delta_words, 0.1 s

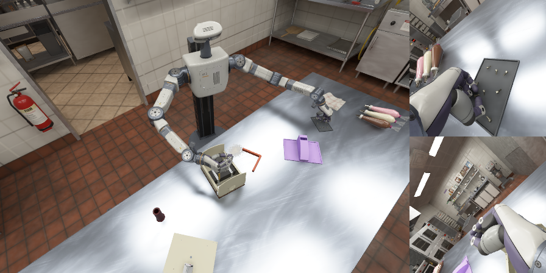R 78 824 571, 96 -3 29, 28 -7 -96, 0, tips 17 32 122, 22 43 123, 5 41 122, -10 39 75, -21 37 73. L 790 1076 1045, 0 100 -1, -81 0 59, 4, tips 17 -33 106, 18 -60 108, 6 -43 74, -10 -40 66, -21 -39 59. Base. Camera 1075, -5 75 66, 100 7 0

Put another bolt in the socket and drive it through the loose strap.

R right 1 up 1 tipaway 0t501504499i499498499r500502491l501502487 L down 2 tipaway 0 close 1t500498500i500502500m500500500r500500500l499500500
